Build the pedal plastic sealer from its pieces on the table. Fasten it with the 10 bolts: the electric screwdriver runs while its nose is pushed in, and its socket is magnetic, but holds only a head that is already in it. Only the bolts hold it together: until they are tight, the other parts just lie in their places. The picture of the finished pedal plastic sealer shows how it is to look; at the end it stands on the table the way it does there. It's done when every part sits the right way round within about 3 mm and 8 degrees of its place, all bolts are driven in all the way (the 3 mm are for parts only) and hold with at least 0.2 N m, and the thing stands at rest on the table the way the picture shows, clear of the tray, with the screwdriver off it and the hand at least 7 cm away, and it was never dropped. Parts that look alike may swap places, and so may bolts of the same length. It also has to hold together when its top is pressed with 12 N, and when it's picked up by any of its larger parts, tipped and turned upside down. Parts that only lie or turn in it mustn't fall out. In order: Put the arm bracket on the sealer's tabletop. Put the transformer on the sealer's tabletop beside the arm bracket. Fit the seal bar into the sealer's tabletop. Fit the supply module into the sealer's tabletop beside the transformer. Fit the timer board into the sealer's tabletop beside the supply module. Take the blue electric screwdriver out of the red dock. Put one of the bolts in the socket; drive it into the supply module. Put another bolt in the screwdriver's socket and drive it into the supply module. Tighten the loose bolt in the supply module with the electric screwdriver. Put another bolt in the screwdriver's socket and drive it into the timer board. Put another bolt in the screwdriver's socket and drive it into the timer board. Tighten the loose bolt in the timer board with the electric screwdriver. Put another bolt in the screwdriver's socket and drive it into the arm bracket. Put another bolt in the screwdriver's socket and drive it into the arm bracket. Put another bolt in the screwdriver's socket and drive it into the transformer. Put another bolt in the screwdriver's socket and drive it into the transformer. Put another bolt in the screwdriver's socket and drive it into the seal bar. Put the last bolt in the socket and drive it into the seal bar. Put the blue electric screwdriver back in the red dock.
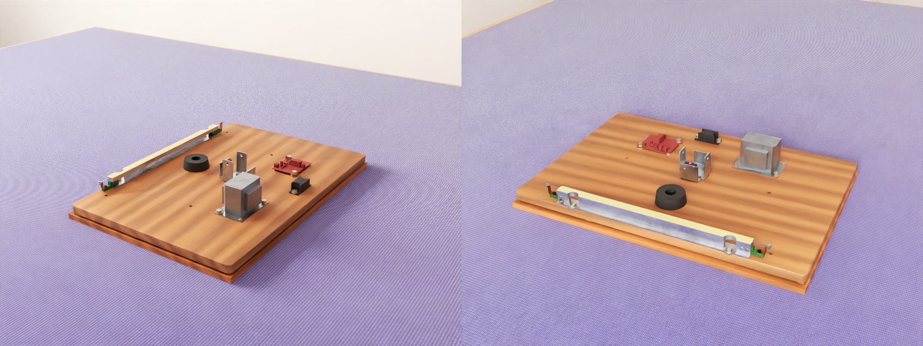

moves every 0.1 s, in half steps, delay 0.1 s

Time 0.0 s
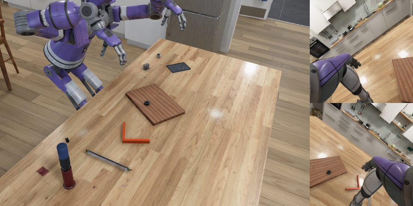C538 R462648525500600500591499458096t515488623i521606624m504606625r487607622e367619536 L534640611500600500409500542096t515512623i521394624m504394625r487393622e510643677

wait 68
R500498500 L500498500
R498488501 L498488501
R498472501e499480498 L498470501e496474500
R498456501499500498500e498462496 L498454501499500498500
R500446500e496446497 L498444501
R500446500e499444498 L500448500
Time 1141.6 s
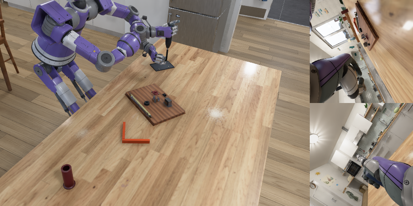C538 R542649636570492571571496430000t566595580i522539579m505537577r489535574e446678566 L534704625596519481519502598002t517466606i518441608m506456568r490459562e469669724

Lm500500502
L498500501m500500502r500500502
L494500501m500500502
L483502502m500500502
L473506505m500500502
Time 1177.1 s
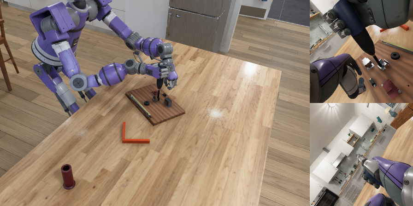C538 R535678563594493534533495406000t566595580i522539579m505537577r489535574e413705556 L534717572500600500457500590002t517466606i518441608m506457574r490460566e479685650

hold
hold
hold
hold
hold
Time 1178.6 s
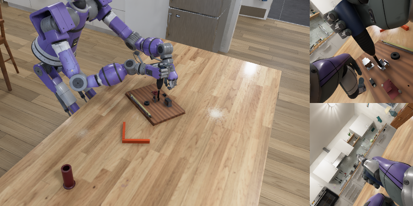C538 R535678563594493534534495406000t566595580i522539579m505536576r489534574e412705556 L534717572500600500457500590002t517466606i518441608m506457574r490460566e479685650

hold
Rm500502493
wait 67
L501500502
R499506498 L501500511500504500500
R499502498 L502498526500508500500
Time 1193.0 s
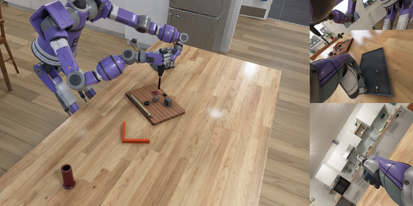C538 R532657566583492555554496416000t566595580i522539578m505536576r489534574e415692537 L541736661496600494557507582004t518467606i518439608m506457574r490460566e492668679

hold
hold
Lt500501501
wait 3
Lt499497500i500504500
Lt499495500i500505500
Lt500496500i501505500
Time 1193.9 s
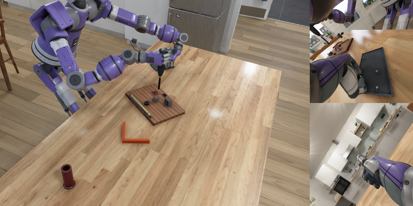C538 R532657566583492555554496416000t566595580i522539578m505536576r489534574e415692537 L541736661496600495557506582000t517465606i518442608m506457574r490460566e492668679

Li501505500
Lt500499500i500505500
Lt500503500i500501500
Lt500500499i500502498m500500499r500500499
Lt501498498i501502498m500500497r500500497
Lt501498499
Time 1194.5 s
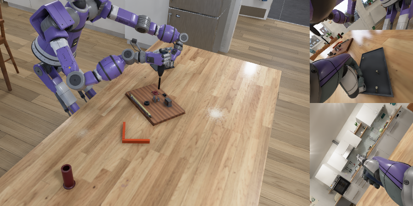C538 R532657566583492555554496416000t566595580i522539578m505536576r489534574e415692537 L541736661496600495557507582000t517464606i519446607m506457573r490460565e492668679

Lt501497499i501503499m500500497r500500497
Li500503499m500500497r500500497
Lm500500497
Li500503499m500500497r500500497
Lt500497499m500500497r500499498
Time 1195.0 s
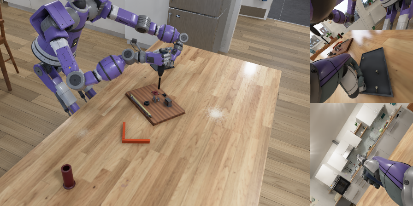C538 R532657566583492555554496416000t566595580i522539578m505536576r489534574e415692537 L541736661496600495557507582000t518463605i519447607m507457568r490460560e492668679

Lr500499498
Lm500499498
Lr500499499
L500498500
L500492500r500499499
L501488502499500498500i501504498
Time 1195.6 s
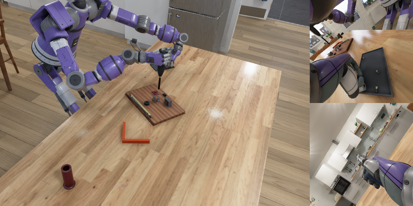C538 R532657566583492555554496416000t566595580i522539578m505536576r489534574e415692537 L541736661496600495557507582000t518463606i519447608m507456565r490458558e491669680

L499484503495500496500
L493486504490500489500
L487492505486500482500t500496499
L485496506483500475500
L485498506481500472500
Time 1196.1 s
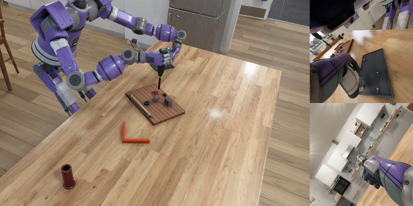C538 R532657566583492555555496416000t566595580i522539578m505536576r489534574e415692537 L540733661506599488557507582000t517463606i519447608m507456565r490458557e482680695

L485498506479500472500
L485500506479500472500
L487500505480500474500
L487500505481500472500
L487500505481500472500
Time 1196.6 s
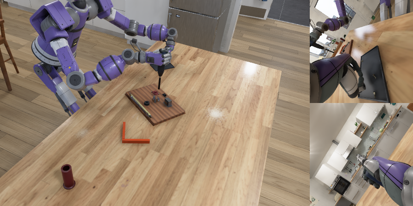C538 R532657566583492555555496416000t566595580i522539578m505536576r489534574e415692537 L537732662529591472559506581000t517463606i519447608m507456565r490458557e468688708

L485502506479500472500e448520535
L485502506480500474500
L485502506482500473500
L484502504481502472500
L487502505481502472500
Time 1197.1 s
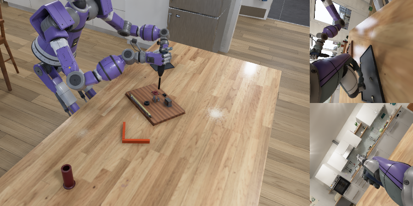C538 R532657566583492555555496416000t566595580i522539578m505536576r489534574e415692537 L534732663550575457560505580000t517463606i519447608m507456565r490458557e455694715

L487502505481500472500
L487502505479500472500
L487504505482500473500t501496498i500504498
L490504503484500477500
L492506502489500483500
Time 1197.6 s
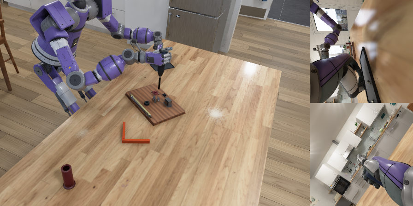C538 R532657566583492555555496416000t566595580i522539578m505536576r489534574e415692537 L532731663566553446562503579000t517463606i519448608m507456565r490458557e445700714

L496510502
L501510502t500498499i500502499
L500512500t500501500i500499500
hold
L498504501t500502500i500498500
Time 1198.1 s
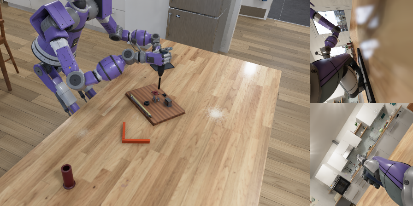C538 R532657566583492555554496416000t566595580i522539578m505536576r489534574e415692537 L531733663569547444562503578000t517463606i519447608m507456565r490458557e443701713

Lt501503500i500497500
Lt501504500i499496500
Lt502507502i499492500m500501504r500501504
L499500498t502507502i499492500m500500506r500501505
L499494498t502505501i499493500m500500507r500502506
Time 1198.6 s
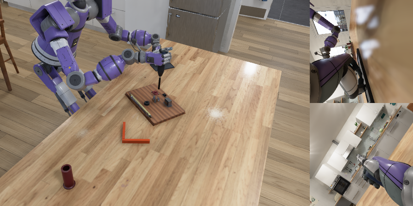C538 R532657566583492555554496416000t566595580i522539578m505536576r489534574e415692537 L531733664569547444562502578005t516468607i518440608m507456567r490458559e443701713

L500486500t502502500i499497500m500500506r500501506
L501480502505500509500t501498499i500500499
L501478497513500520500t500496498i501504499m500500501r500500501
L504478495521500532500t500495498i501505499m500500497r500500497
L508482494527500540500
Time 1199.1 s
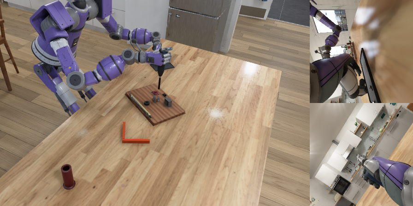C538 R532657566583492555554496416000t566595580i522539578m505536576r489534574e415692537 L531730663564557448561504579007t518469606i518438607m507456574r490460565e447698716

L508484494530500545500m500500497r500500497
L508486494532500549500t500498500i500502500m500500497r500500497
L509486495534500548500m500500497
L511488495534500548500t500498500i500502500m500500497r500500497
L510488493533500546500t500498499i500502499m500500497r500499498
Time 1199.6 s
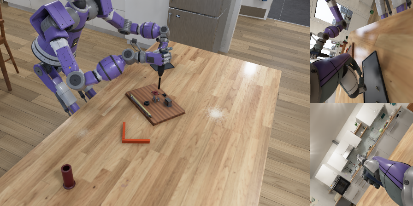C538 R532657566583492555554496416000t566595580i522539578m505536576r489534574e415692537 L532727662534589469559506580001t518465605i519442607m507456568r490460560e466687713

L512488492532500549500t500498499i500502499m500500497r500499498
L510490493529500544500t500501501i500498501m500500504r500501506
L508490494524500535500r500501506
L504494495516500523500r500501506
L502496499507500510500m499500505
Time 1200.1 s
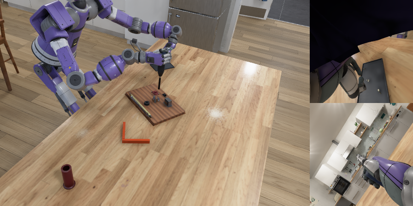C538 R532657566583492555554496416000t566595580i522539578m505536576r489534574e415692537 L533725662498600492557507582001t518464606i519441607m507457570r490460564e482678698

hold
Lm500500502
Lm500500501
hold
hold
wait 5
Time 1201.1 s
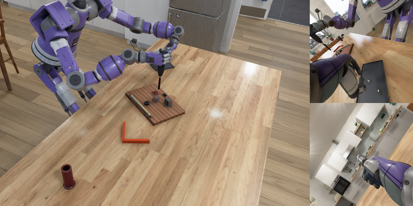C538 R532657566583492555554496416000t566595580i522539578m505536576r489534574e415692537 L533725662496600494557507582001t518465606i519441607m506457574r490460566e482678698

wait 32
L500500500500498500500
L498500501500492500500
L498500501502484499500
L499500503503472501500
L499500503503462501500
L498500505502452499500
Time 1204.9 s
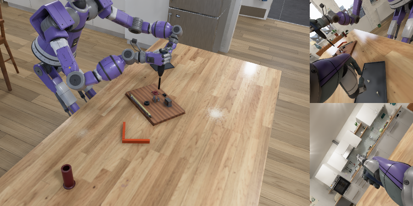C538 R532657566583492555554496416000t566595580i522539578m505536576r489534574e415692537 L533725662497600495540506591001t518465606i519441607m506457574r490460566e478681702

L496500506504446498500
L498500505504442500500
L497500504504442500500
L497500504502442499500
L497500504502440499500
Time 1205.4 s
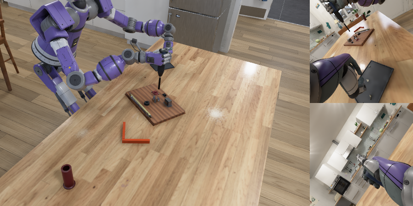C538 R532657566583492555555496416000t566595580i522539578m505536576r489534574e415692537 L533725663499600498491502600001t518465606i519441607m506457574r490460566e466685714

L497500504502440499500
L497500504502442499500
L497500504501440497500
L497500504499440498500
L497500504498442496500
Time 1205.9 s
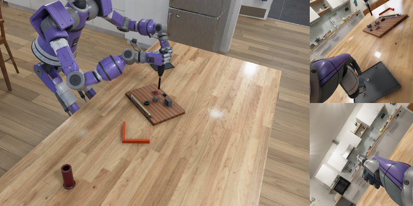C538 R532657566583492555555496416000t566595580i522539578m505536576r489534574e415692537 L532725665501600500441501581001t518465606i519441607m506457574r490460566e456688721

L499500503498440496500
L497500504498440496500
L498500505496440497500
L498502505496442497500
L500500504498444496500
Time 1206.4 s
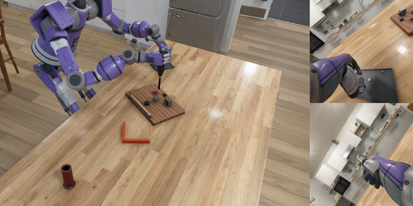C538 R532657566583492555554496416000t566595580i522539578m505536576r489534574e415692537 L532725666504600499409505540001t518465606i519441607m506457574r490460566e448695719

L499500503498450496500
L498500501499460498500
L498500501502472499500
L498500501502482499500
L500500500500490500500
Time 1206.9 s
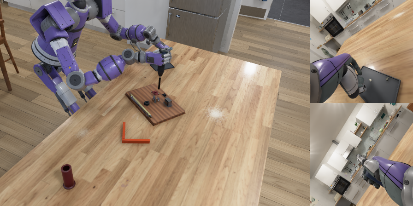C538 R532657566583492555554496416000t566595580i522539578m505536576r489534574e415692537 L532725666507600500401507509001t518465606i519441607m506457574r490460566e446701712

hold
L500500500500500500500
hold
hold
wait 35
L500500500500504500500
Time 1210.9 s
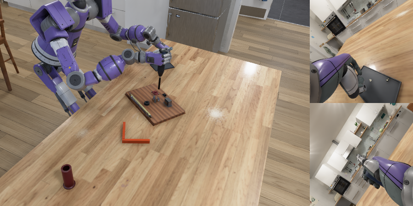C538 R532657566583492555554496416000t566595580i522539578m505536576r489534574e415692537 L532725666507600500400507507001t518465606i519441607m506457574r490460566e447701711

L500500500500510500500
L502500499501520502500
L504500498502532504500
L506498499503542505500
L506498499501550506500
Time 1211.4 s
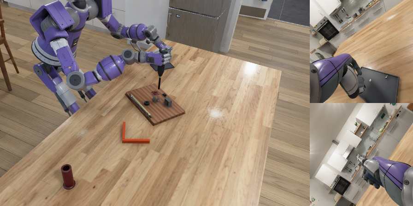C538 R532657566583492555554496416000t566595580i522539578m505536576r489534574e415692537 L532725666504600500404504529001t518465606i519441607m506457574r490460566e449697716

L508500498501558506500
L507500496499560503500
L507500496497560499500
L505500497495560498500e521480505
L504498500494556496500
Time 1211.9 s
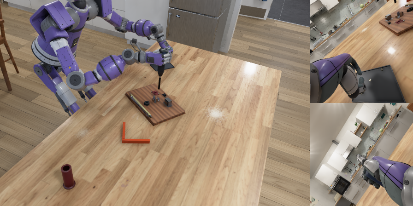C538 R532657566583492555554496416000t566595580i522539578m505536576r489534574e415692537 L534725665502600498431503573001t518465606i519441607m506457574r490460566e455688721

L504498498494550496500
L504500498496538497500
L504500498498526496500
L502500499499516498500
hold
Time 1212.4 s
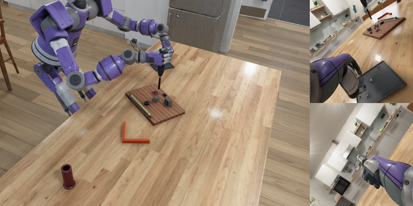C538 R532657566583492555554496416000t566595580i522539578m505536576r489534574e415692537 L535725664503600494457507590001t518465606i519441607m506457574r490460566e459686720

hold
hold
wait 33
L497506499t499502500i499498500
L492516497
L486528494
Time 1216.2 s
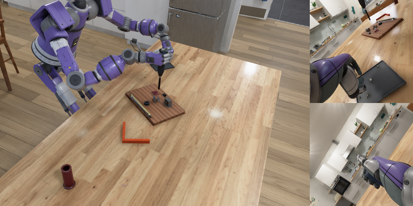C538 R532657566583492555554496416000t566595580i522539578m505536576r489534574e415692537 L535727664503600494458507590003t517466606i518439608m506457574r490460566e459687720

L484536490
L487536491
L493528495
L497518499
L498514501
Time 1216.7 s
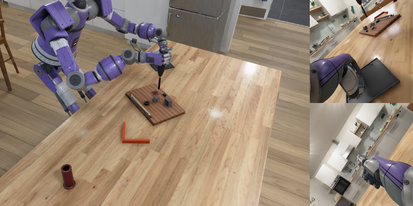C538 R532657566583492555554496416000t566595580i522539578m505536576r489534574e415692537 L532734663503600494458507590004t517467606i518439608m506457574r490460566e456690719

L498512501
L500508500
L501504502
hold
hold
hold
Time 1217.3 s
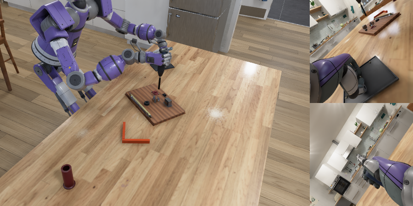C538 R532657566583492555554496416000t566595580i522539578m505536576r489534574e415692537 L532736663503600494458507590004t518467606i518439608m506457574r490460566e456690718

Lt501501501
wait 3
Lt500498500i500502500
Lt500495500i501505500
hold
Li501505500
Li500505500
Li500505500
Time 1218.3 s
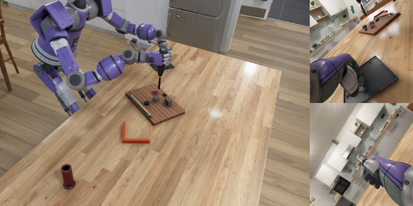C538 R532657566583492555554496416000t566595580i522539578m505536576r489534574e415692537 L532736663503600494458507590000t518462606i519444608m506457574r490460566e456690718

Lt500502499i500501499
Lt500499498i500502498m500500498r500499499
Lm500500497r500500497
Lt500497499i500504499m500500497
Li501504499m500500497r500500497
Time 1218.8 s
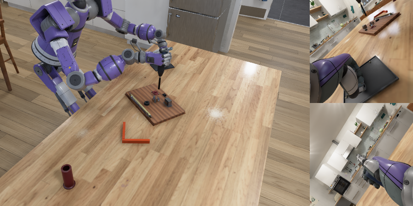C538 R532657566583492555554496416000t566595580i522539578m505536576r489534574e415692537 L532736663503600494458507590000t518463605i519446607m506457572r490460563e456690718

Lm500500497r500500497
Lm500500497
Lm500500497r500500497
Lm500500497r500499498
Lr500499498
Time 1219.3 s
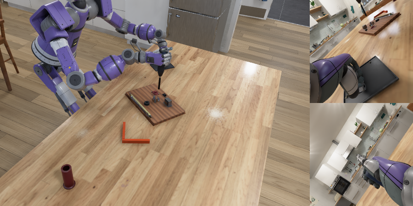C538 R532657566583492555554496416000t566595580i522539578m505536576r489534574e415692537 L532736663503600494458507590000t517464606i520447608m506457566r490459559e456690718

Lm500499498r500499499
Lr500499499
Lr500499499
L500498500
L500494500
L499488498501500497500t501496498
L497484499502500495500
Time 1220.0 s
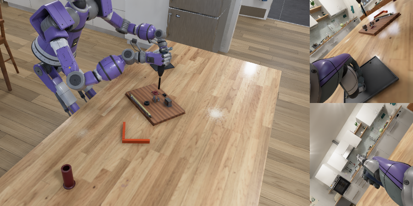C538 R532657566583492555554496416000t566595580i522539578m505536576r489534574e415692537 L532735663503600494458507590000t517463606i520447608m506456565r490458557e456690719

L496486500505500488500
L496492502510500479500t501496499
L496496502513500473500
L496498500514500470500
L493500499514500470500i500504498
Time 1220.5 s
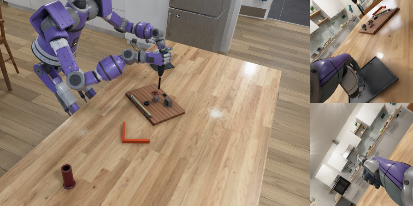C538 R532657566583492555555496416000t566595580i522539578m505536576r489534574e415692537 L532733663519598502459506591000t518463606i519447608m506456565r490458557e451690723

L493500499514500470500
L496500500514500470500
L496500500514500470500
L496500500514500470500
L495500498516500469500
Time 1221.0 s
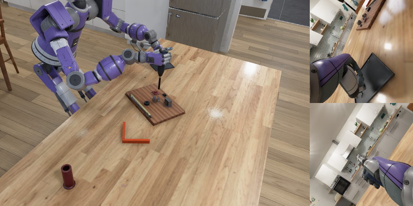C538 R532657566583492555554496416000t566595580i522539578m505536576r489534574e415692537 L532732664544589513460506592000t518463606i519447608m506456565r490458557e443693724

L496500500515500468500
L496500500513500469500
L494500501514500470500
L494502501516500469500
L496502500516500469500
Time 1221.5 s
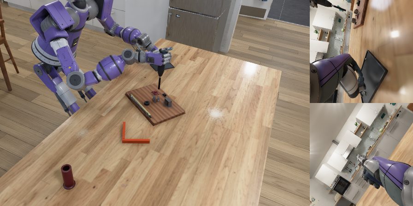C538 R532657566583492555554496416000t566595580i522539578m505536576r489534574e415692537 L531731664566571524462505592000t518463606i519447608m506456565r490458557e432699720

L496502500516500469500
L498502501515500472500
L496504502511500474500
L498508501509500482500
L498510501504500491500
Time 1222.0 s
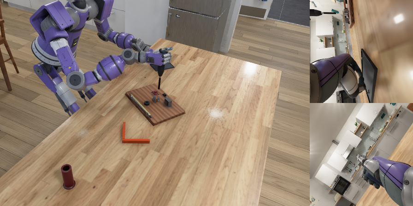C538 R532657566583492555554496416000t566595580i522539578m505536576r489534574e415692537 L531731665581549531463503593000t518463606i519447608m506456565r490458557e422706713

L500510500t500498499i500502499
L500510500t500501500i500499500
L500508500
Lt500502500i500498500
Lt500503500i500497500
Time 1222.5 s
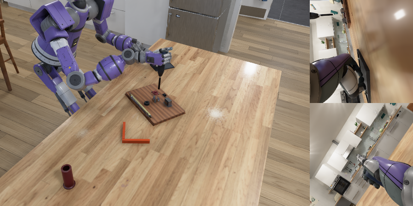C538 R532657566583492555554496416000t566595580i522539578m505536576r489534574e415692537 L531734665583547531463503593000t518464606i519446608m506456565r490458557e421706712

Lt500505500i499495500
Li499494500m500499503r500501504
L500498500m500500506r500501505
L500492500m500500503r500501506
L500486500i500501500m500501507r500501506
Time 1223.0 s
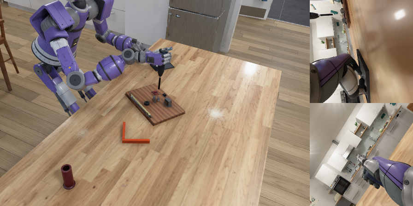C538 R532657566583492555554496416000t566595580i522539578m505536576r489534574e415692537 L531733665582547531463503593006t518469606i518439608m506456569r490459561e421706712

L503482501495498507500t500499500i500501499
L504480503490498521500t500497499i501504498m500500503r500500501
L506480504484500535500t500496498i501504498m500500497r500500497
L507482505478502545500
L509484504475500551500t500497499i500502499m500500497r500500497e576444547
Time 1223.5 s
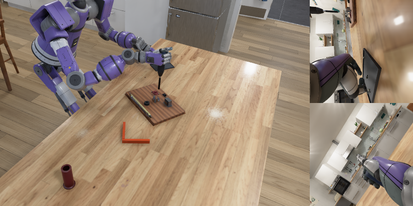C538 R532657566583492555554496416000t566595580i522539578m505536576r489534574e415692537 L532730665573563527462504592001t518466605i519443606m506456572r490460564e432699721

L509486504475500553500t500498500i500501500m500500497r500500497
L509486504475500553500t500500502i499497502m500501503r500500503
L510488506474500554500t500501502m500500505
L512488505473500552500
L512488505475500551500
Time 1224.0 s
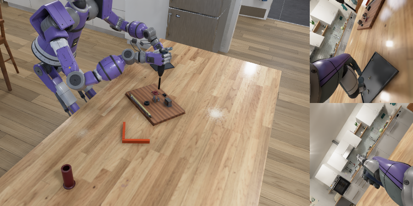C538 R532657566583492555554496416000t566595580i522539578m505536576r489534574e415692537 L533727666535593510459506591000t518464606i518441608m506457573r490460565e450686727

L509488504476500546500
L508490503480500540500
L503494501487500527500
hold
hold
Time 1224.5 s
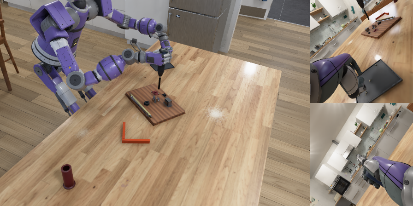C538 R532657566583492555554496416000t566595580i522539578m505536576r489534574e415692537 L533725666503600494457507590001t518465606i518441608m506457574r490460566e458684723

hold
hold
hold
hold
L500500500
hold
hold
hold
L500500500
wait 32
L500500500500496500500
L498498501500490500500
L496498500501478502500
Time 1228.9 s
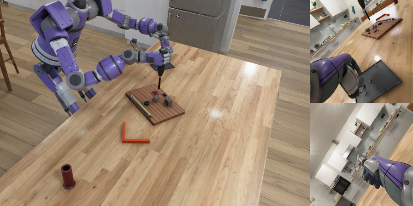C538 R532657566583492555554496416000t566595580i522539578m505536576r489534574e415692537 L533725666503600494455507589001t518465606i518441608m506457574r490460566e457684723

L496500500501468502500
L496500500501458502500
L496502500502448504500e475516504
L494500501502442504500
L496500500501440502500
